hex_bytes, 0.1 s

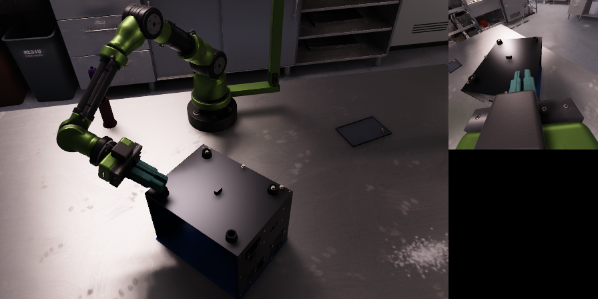R -164 613 547, 87 34 -36, -39 0 -92, 8. Camera 1587, -3 69 72, 100 4 0

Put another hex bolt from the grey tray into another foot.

7FB7FC7F6800825809FFF
